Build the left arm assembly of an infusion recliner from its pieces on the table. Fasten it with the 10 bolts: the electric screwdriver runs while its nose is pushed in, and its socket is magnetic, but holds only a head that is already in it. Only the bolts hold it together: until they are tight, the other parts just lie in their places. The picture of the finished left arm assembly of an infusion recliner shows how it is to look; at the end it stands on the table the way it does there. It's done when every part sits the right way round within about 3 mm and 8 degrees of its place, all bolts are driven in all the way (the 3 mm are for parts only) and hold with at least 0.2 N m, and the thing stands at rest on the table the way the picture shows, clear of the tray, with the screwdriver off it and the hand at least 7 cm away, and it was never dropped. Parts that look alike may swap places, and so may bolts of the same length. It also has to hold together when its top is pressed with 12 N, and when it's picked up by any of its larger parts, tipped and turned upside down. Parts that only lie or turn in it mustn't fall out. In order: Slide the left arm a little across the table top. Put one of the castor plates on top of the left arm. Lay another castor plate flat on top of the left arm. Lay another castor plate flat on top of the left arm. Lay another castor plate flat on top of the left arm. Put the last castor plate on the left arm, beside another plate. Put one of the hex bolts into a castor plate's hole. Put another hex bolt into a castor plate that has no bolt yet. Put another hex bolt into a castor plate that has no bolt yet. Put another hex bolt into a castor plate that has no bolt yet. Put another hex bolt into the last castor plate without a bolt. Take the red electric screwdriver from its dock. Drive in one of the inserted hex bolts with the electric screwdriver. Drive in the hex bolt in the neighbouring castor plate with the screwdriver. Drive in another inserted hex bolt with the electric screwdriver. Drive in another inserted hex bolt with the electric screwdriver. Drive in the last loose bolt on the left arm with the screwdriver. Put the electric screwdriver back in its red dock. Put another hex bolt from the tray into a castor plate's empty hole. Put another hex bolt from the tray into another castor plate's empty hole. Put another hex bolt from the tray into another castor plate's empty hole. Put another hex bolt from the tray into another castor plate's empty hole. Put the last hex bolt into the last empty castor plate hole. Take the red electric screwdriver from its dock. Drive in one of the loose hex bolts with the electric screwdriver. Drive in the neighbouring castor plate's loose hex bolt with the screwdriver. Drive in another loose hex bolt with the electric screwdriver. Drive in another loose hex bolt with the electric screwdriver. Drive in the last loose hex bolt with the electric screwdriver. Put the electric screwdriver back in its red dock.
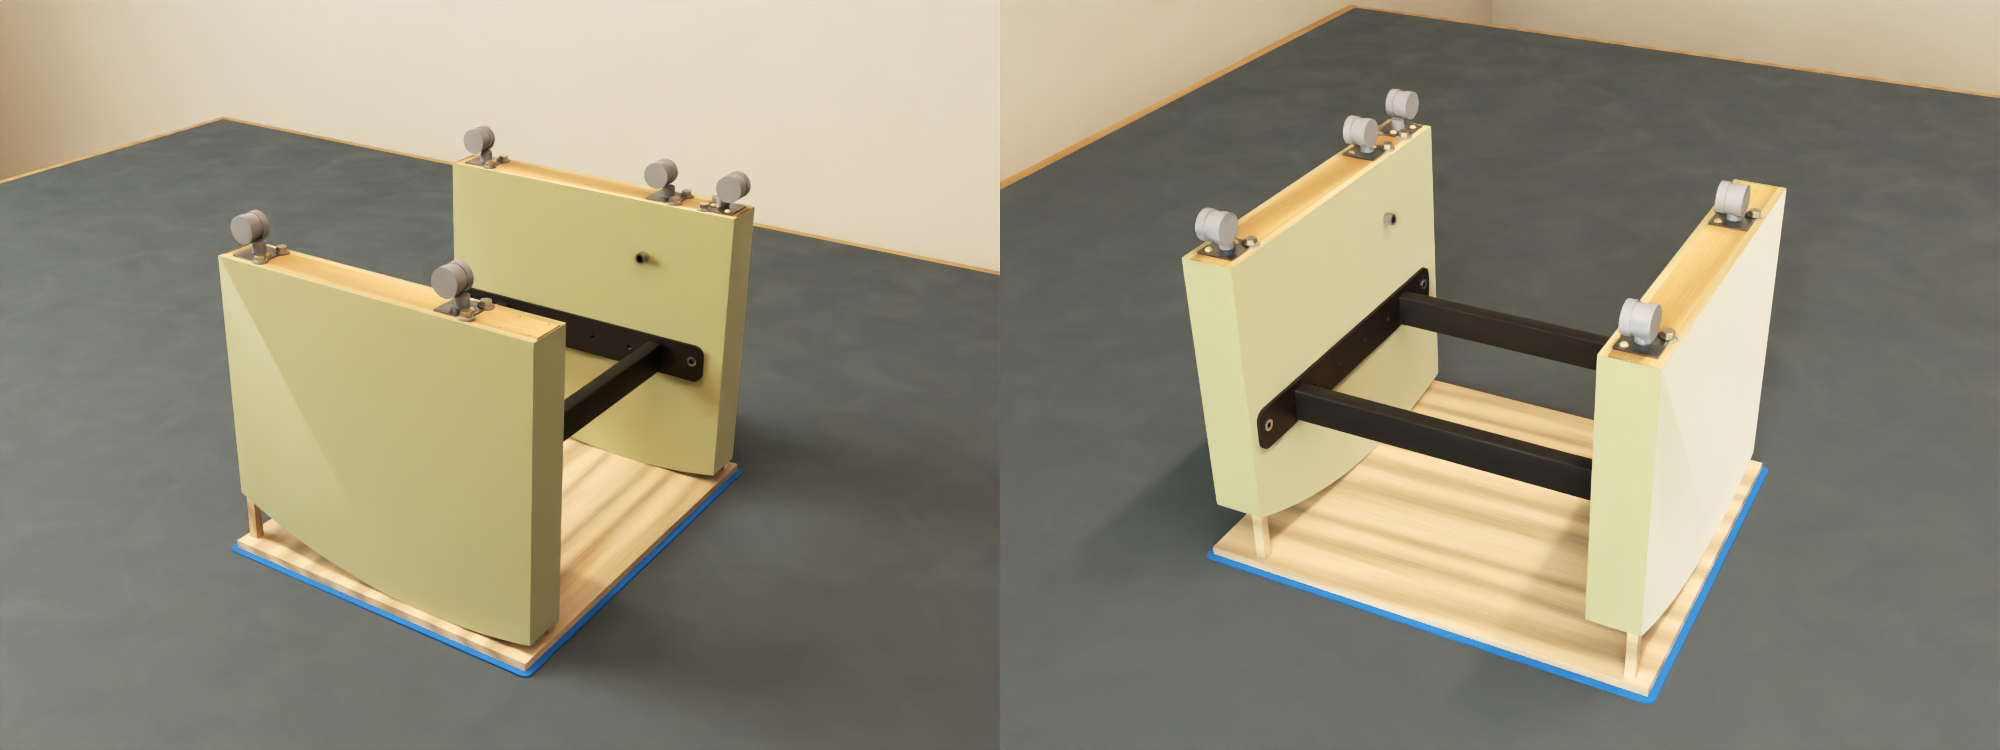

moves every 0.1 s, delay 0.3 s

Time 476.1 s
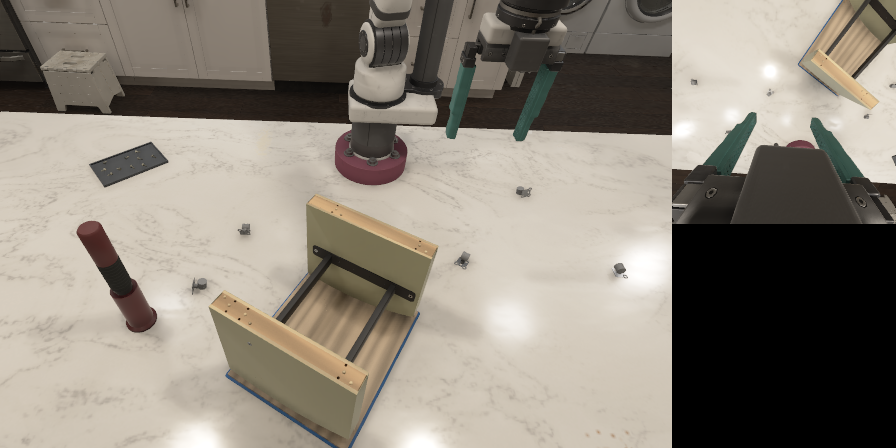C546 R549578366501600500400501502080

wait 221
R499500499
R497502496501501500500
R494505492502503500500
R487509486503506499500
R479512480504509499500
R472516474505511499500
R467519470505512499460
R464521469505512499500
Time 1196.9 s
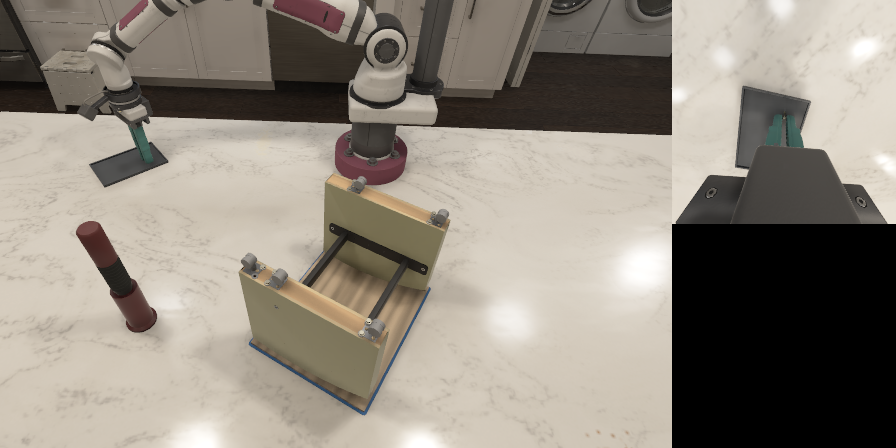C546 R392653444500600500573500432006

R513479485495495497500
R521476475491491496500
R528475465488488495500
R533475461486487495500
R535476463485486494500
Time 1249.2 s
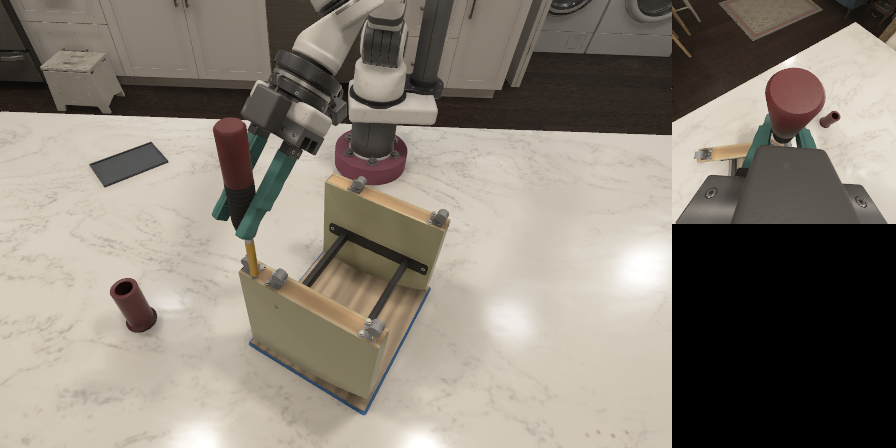C546 R471582325455574450426501567030

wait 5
R499501500
R498501501
hold
R498501501
hold
hold
hold
R498500499
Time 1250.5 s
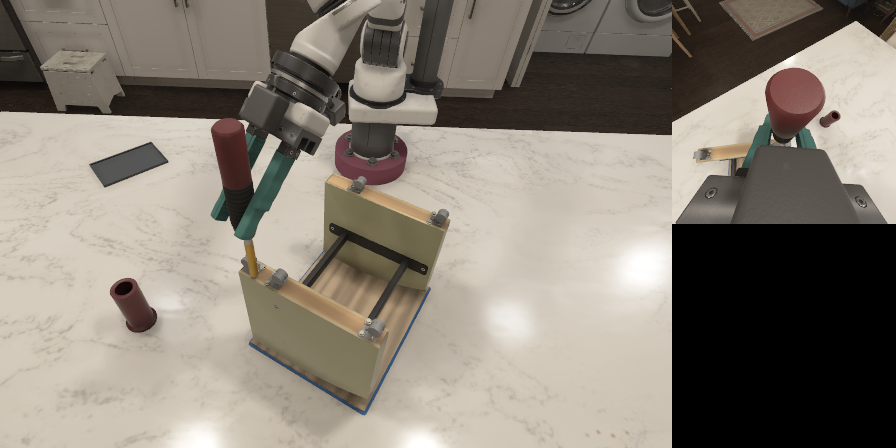C546 R471582325455574449426501567030

hold
R499500499
R500500498
hold
R501500499
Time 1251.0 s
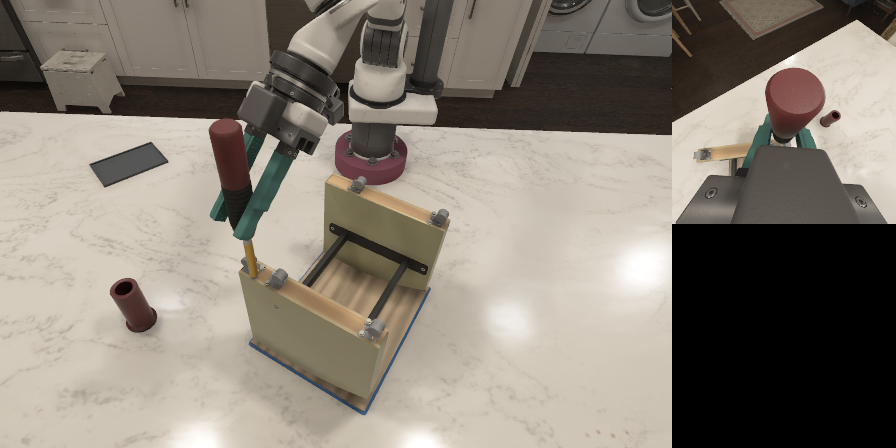C546 R471582325456574450426502567030

hold
R501500500
hold
R501500501
R500499501
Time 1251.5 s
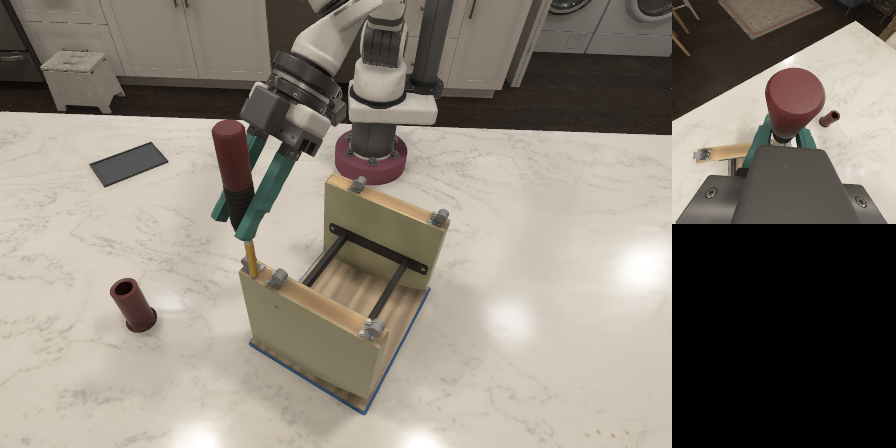C546 R471582325455574450426500568030

R500499501
R500499501
R499499502
hold
R499500501
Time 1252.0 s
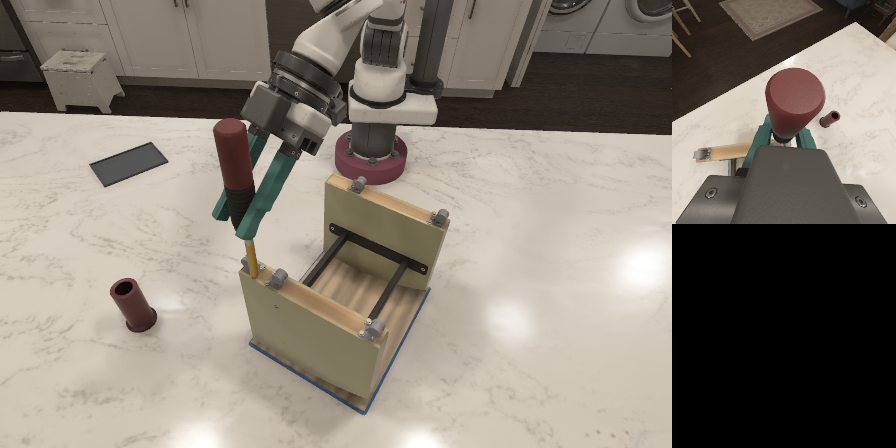C546 R471582325455573449426501567030

R500500499
R500500498
hold
hold
hold
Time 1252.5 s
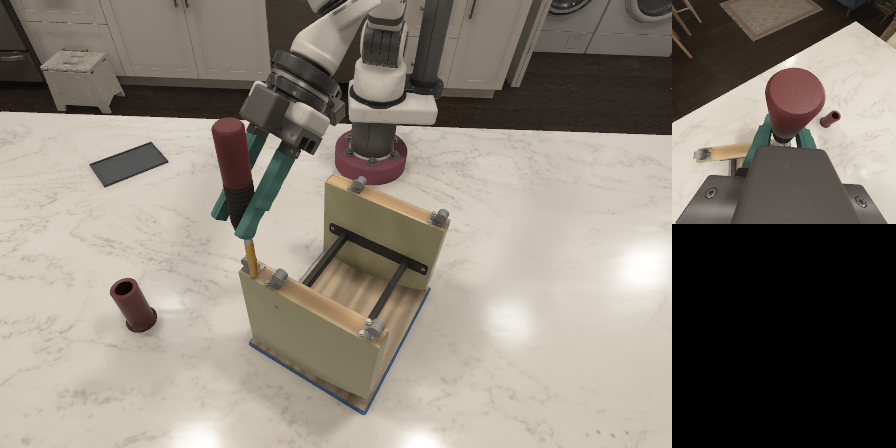C546 R471582325455574449426501567030

hold
hold
hold
hold
hold
hold
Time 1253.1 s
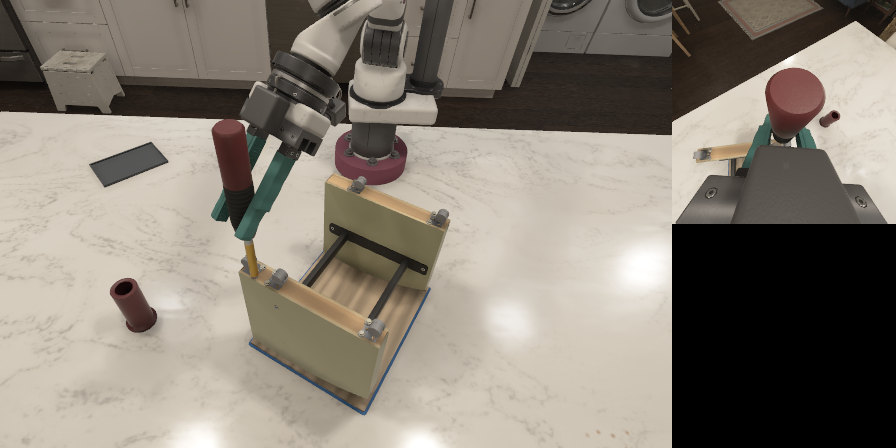C546 R471582325455574450426501567030

R500501500
R500502500
R500503500
hold
R499504499
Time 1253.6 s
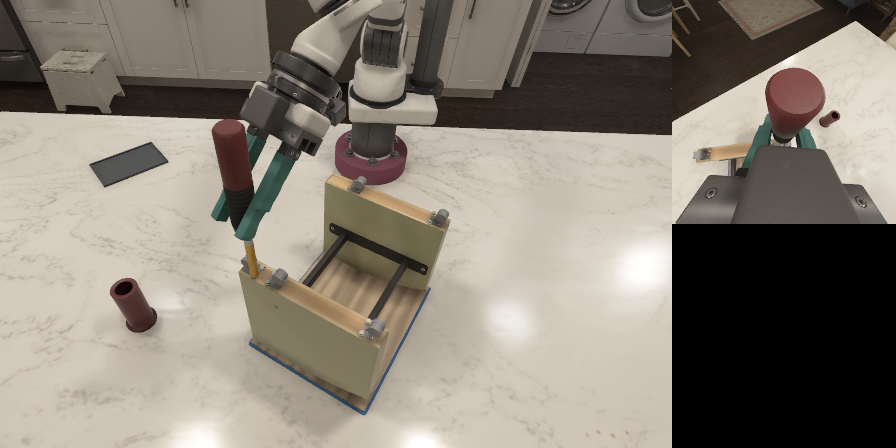C546 R471582325455574450426501567030

hold
R499503500
hold
R499503500
hold
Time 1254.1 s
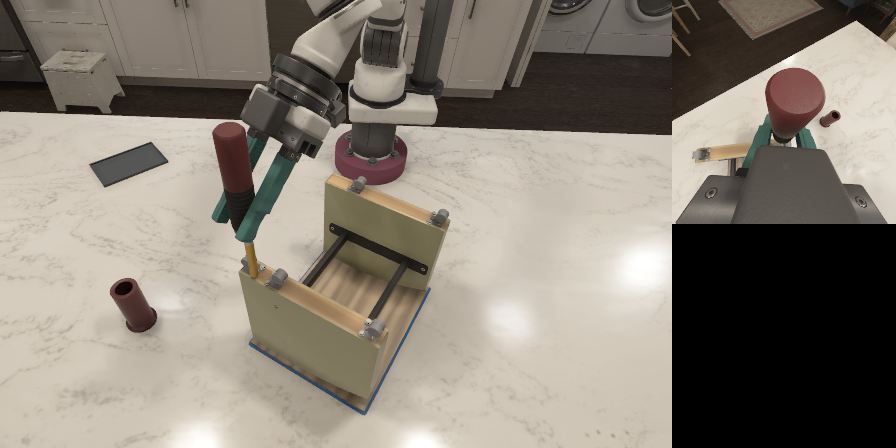C546 R471583325455574450426501567030

R499504500
hold
hold
hold
hold
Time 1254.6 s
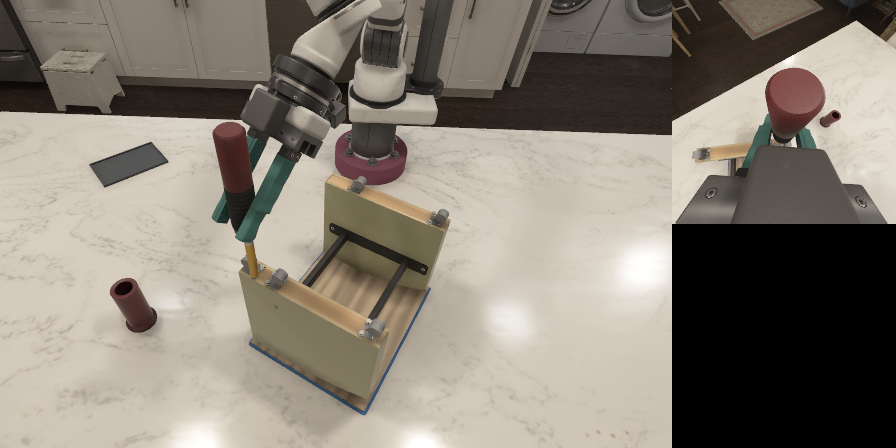C546 R471583325455574450426501567030

hold
hold
hold
hold
R499503499
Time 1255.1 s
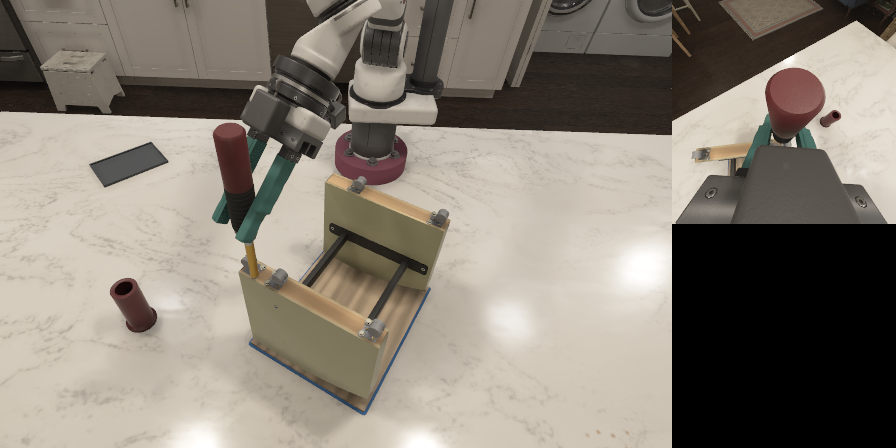C546 R471583325455574450426501567030

hold
hold
R499503500
hold
hold
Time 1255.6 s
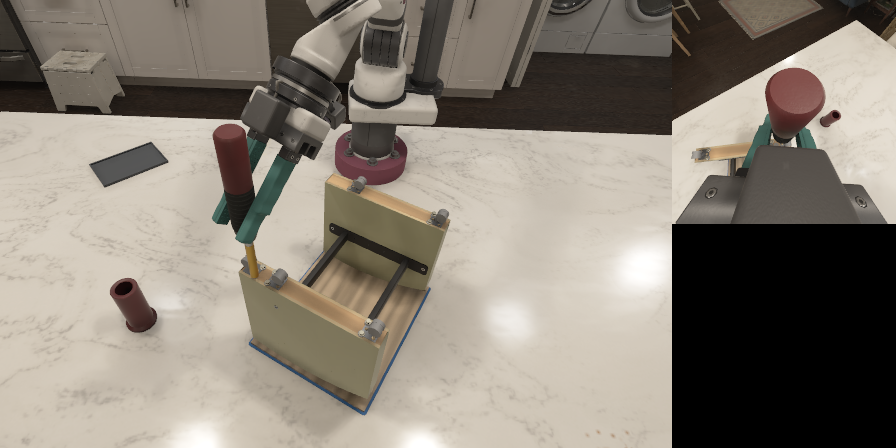C546 R471583325455574450426501567030

R499503500
hold
R499503499
hold
hold
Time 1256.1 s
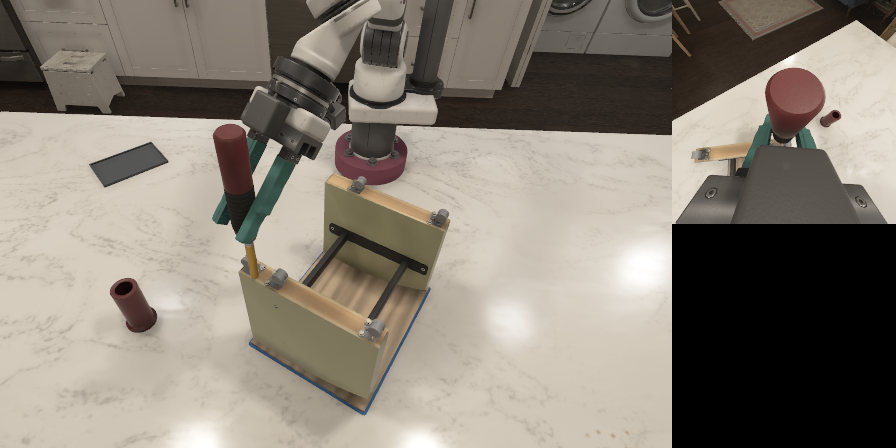C546 R471584325455574450426501567030

hold
hold
hold
hold
hold
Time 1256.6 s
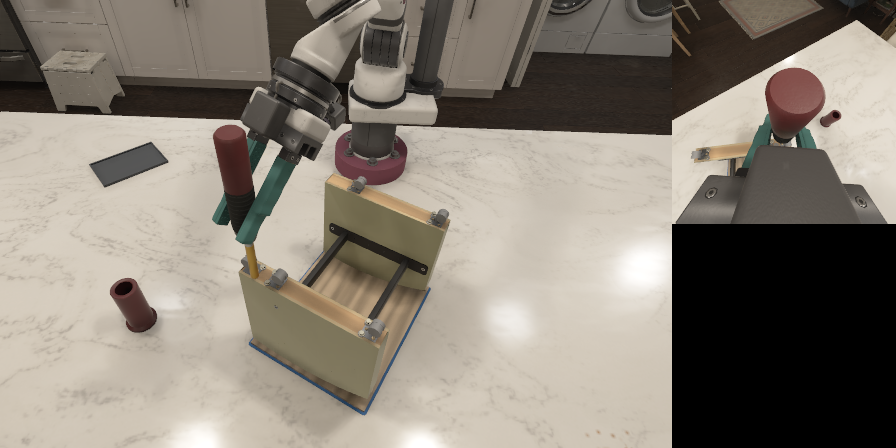C546 R471584325455574450426501567030

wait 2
R499500500
R499493500
R500485501
R500476501
R504475501
R512480502
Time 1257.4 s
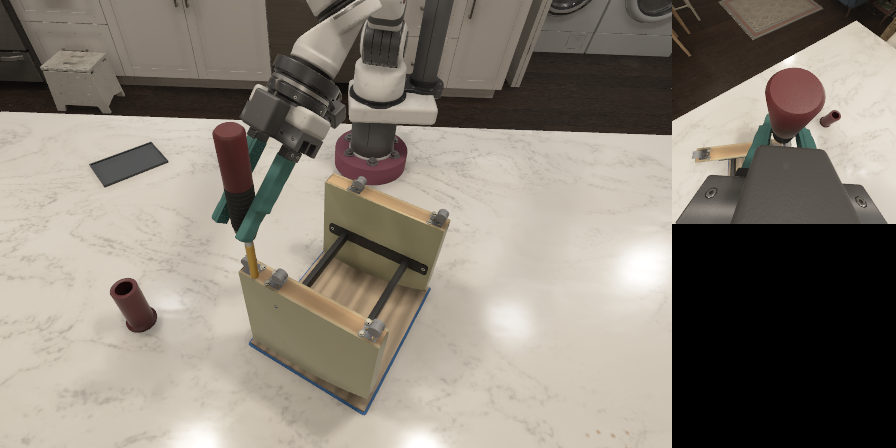C546 R471583325455574450426501567030

R517486502
R513495502
R507500501
R503501500
hold
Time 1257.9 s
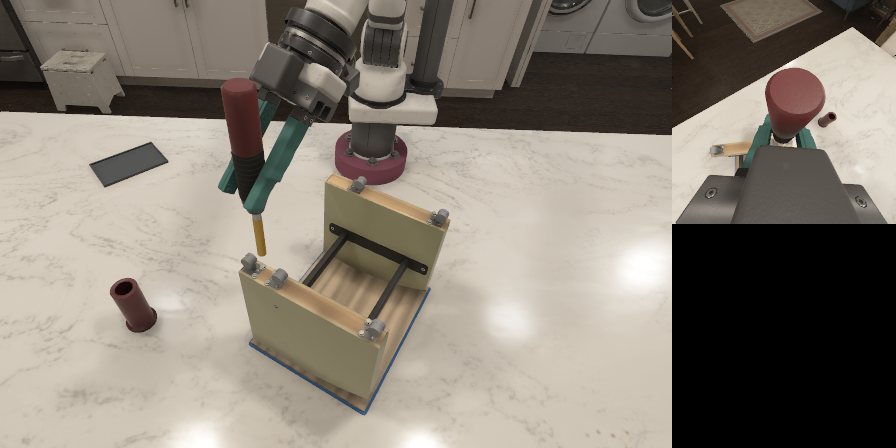C546 R475572326455573450426501568030

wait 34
R500500500
R500502500
R501506500
R501511500
R501513500
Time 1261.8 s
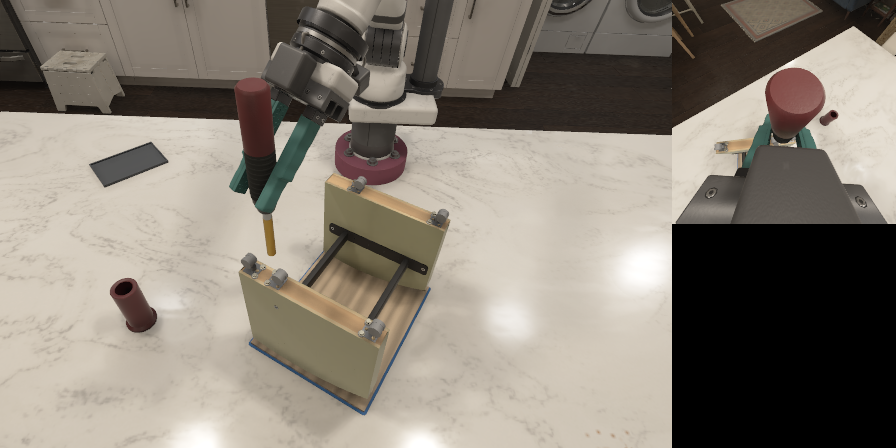C546 R477573326455574450426501567030

R500514501
R500511500
R500507500
R500504500
R500503501
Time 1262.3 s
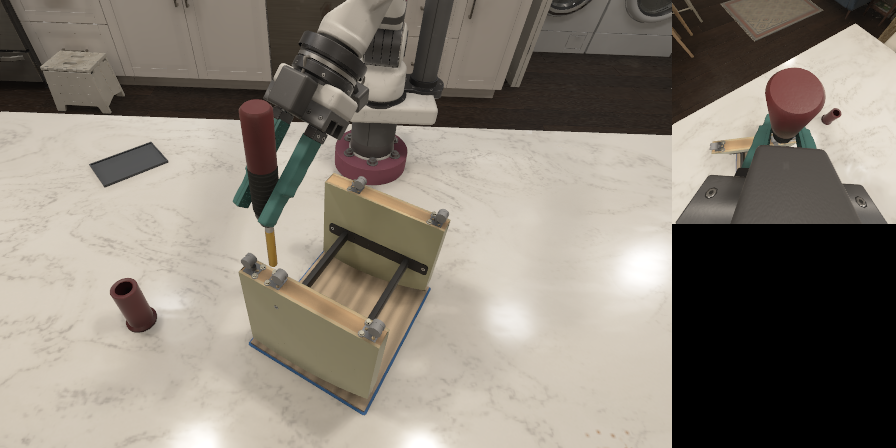C546 R477578326455573450426501567030

R500502500
R500501500
R500501500
R500501501
R500502501
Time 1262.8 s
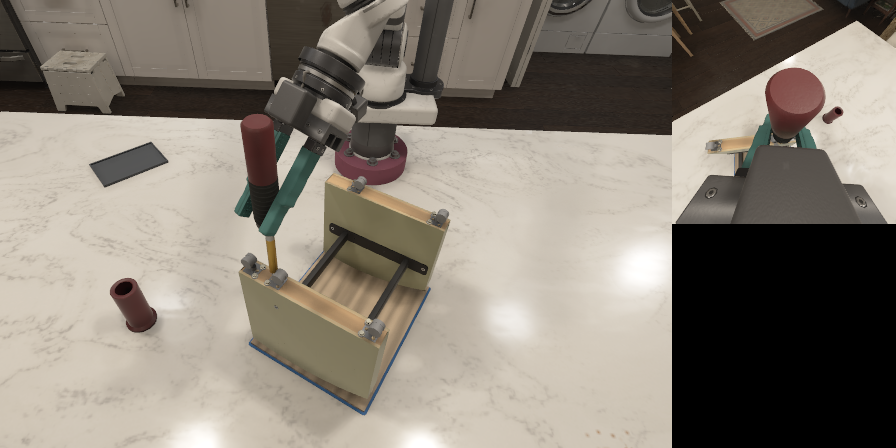C546 R477581325455574450426501567030

hold
hold
hold
hold
hold
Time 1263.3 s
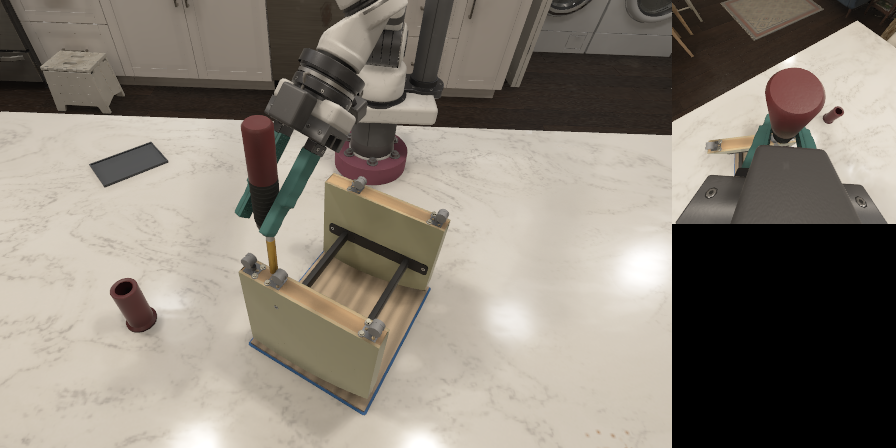C546 R477582326455573449426501567030

hold
hold
hold
R501502501
R502502502
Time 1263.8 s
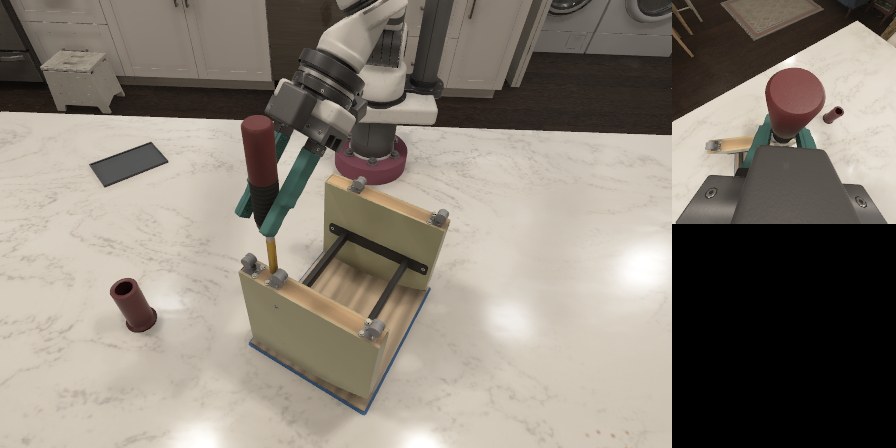C546 R477582326455573449426501567030

R500502502
hold
R498501501
hold
R498500500
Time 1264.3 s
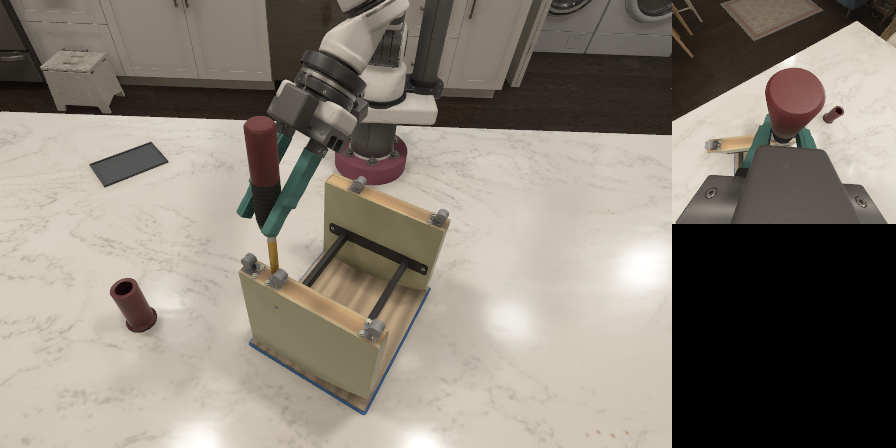C546 R477582326455573449426501567030

R499500499
R499500498
R500500498
R501500498
hold
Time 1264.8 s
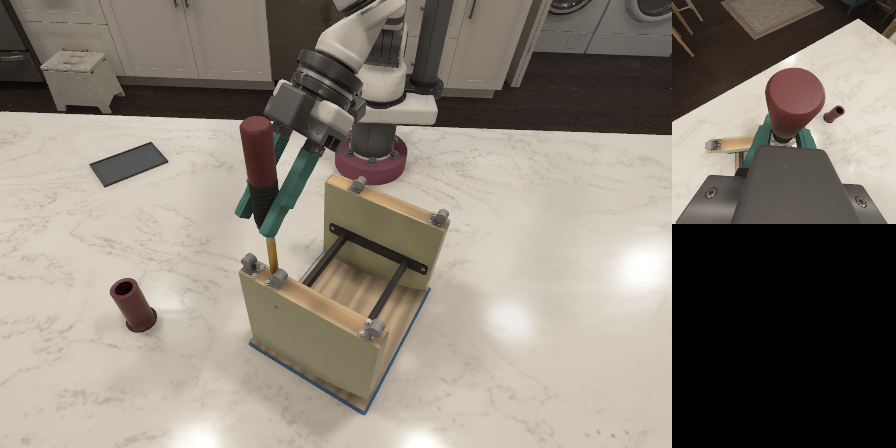C546 R477582326455574449426502567030

R501500499
hold
R501500500
hold
R500500501
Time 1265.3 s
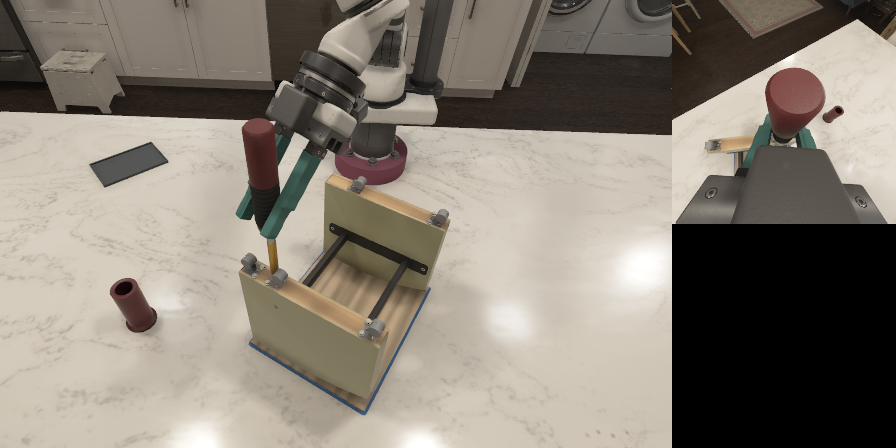C546 R477582325455574450426500568030

R499500501
hold
hold
hold
hold
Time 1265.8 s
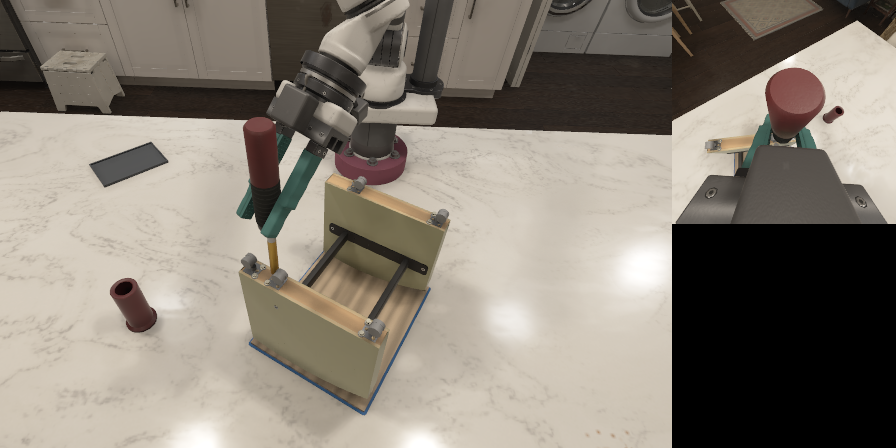C546 R477582326455573449426501567030

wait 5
R500501500
R500502500
R500503500
R500504500
R500504500
R500504500
R499504500
hold
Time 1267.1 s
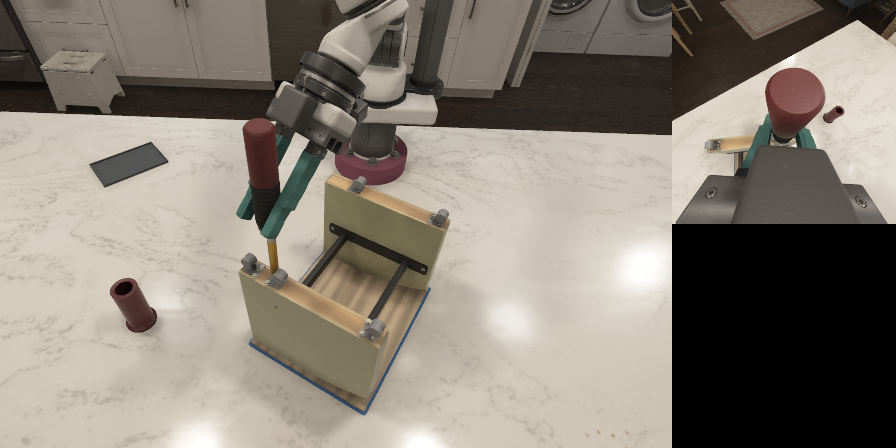C546 R477583326455573449426501567030

R499503499
hold
hold
hold
hold
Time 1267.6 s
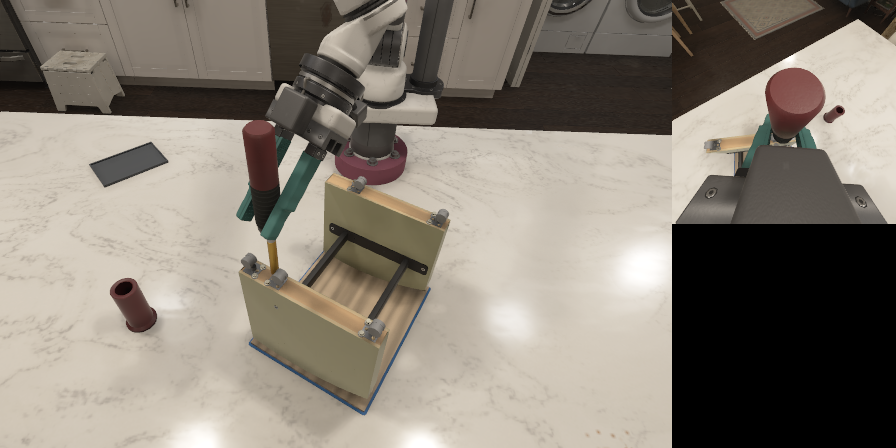C546 R477583326455574450426501567030

hold
hold
R500503500
hold
hold
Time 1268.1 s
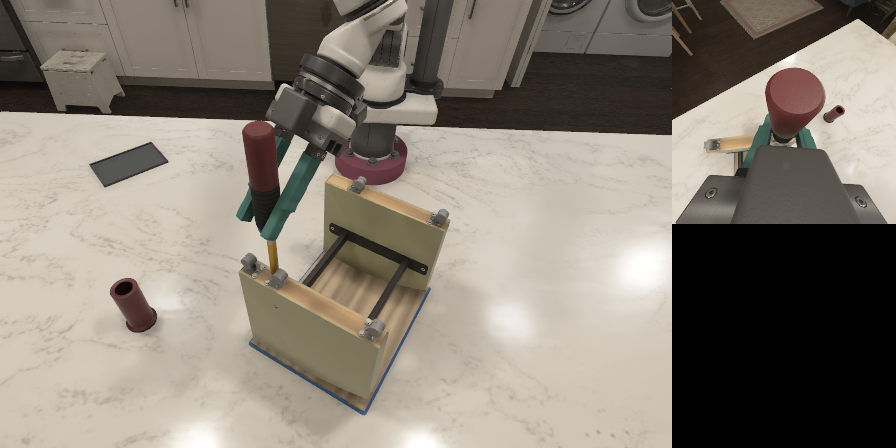C546 R477583326455574450426501567030

hold
R500503500
R500504500
hold
R499503500
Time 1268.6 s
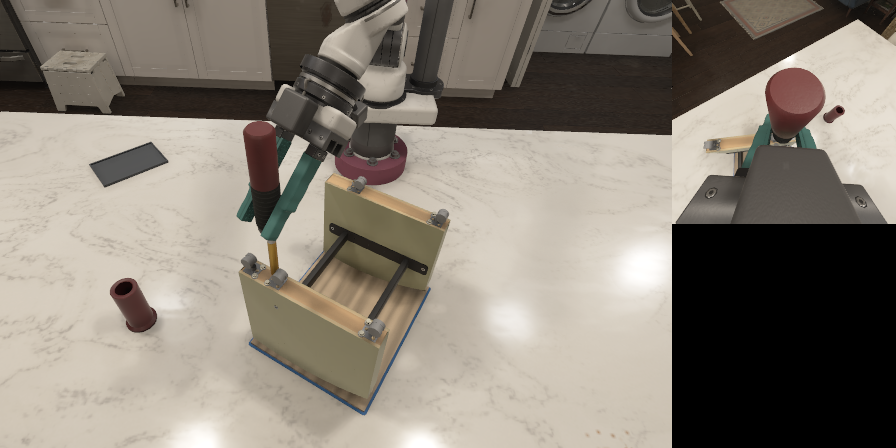C546 R477583326455574450426501567030

R499503500
hold
R499503499
R499504499
hold
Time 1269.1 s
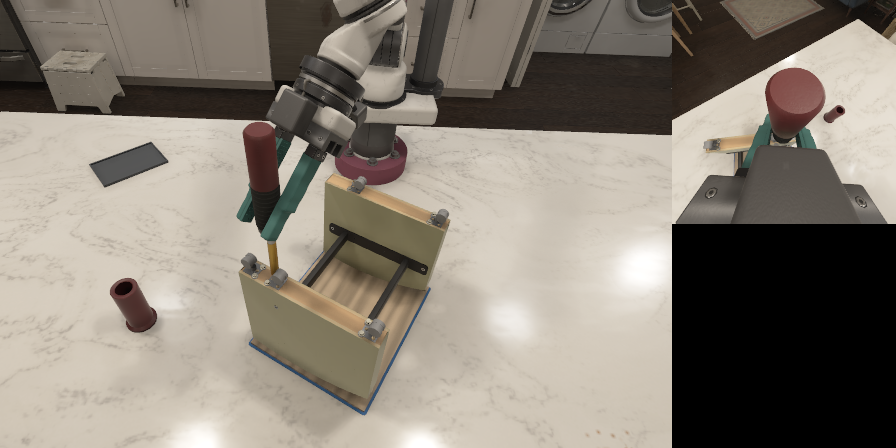C546 R477584326455574449426501567030

hold
hold
R499502500
hold
hold
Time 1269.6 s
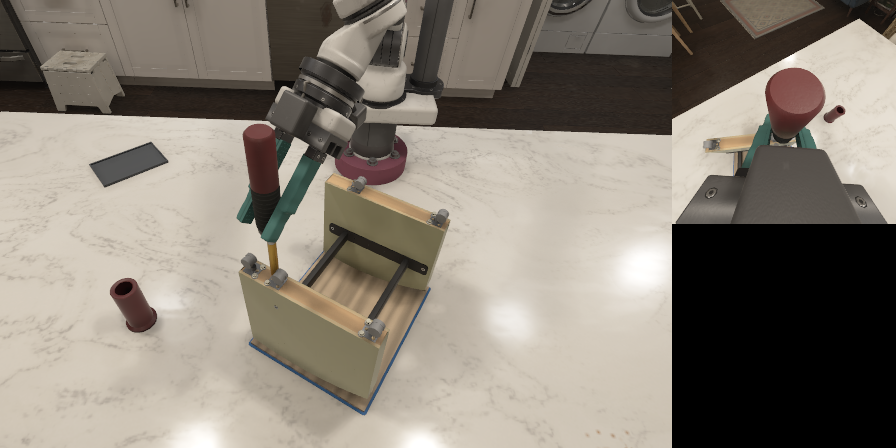C546 R477584326455574449425501567030

hold
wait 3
R499499499
R499492500
R500483500
R501472499500499501500
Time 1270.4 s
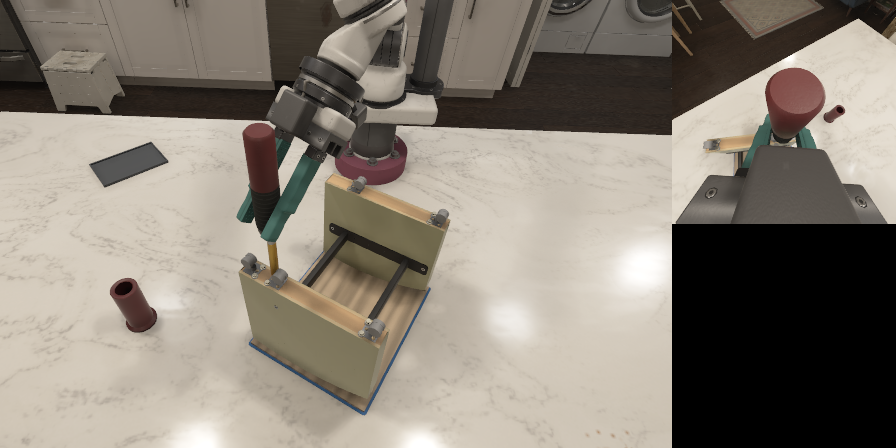C546 R477584326455574450426501567030

R509471495500497500500
R522477487500492500500
R533484481500488500500
R537490477500487500500
R539493476499486500500
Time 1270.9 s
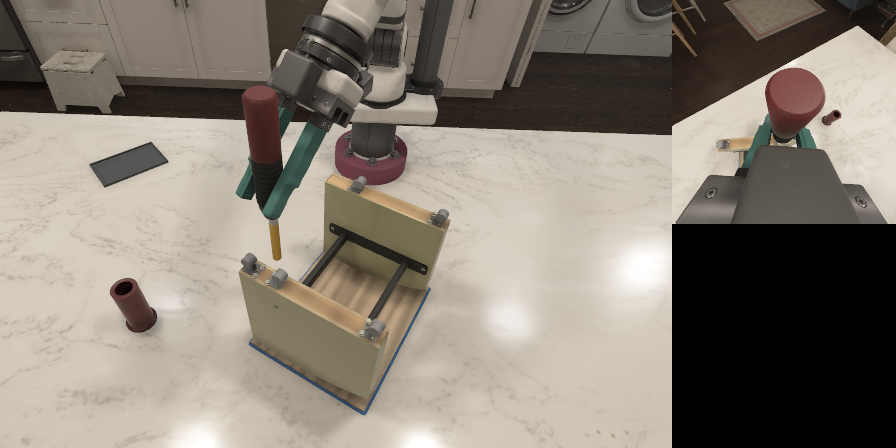C546 R480573324457574448424501565030

R540495475499485499500
R538499478500486499500
R531504482500489500500
R521508488499492500500
R511510494499495499500
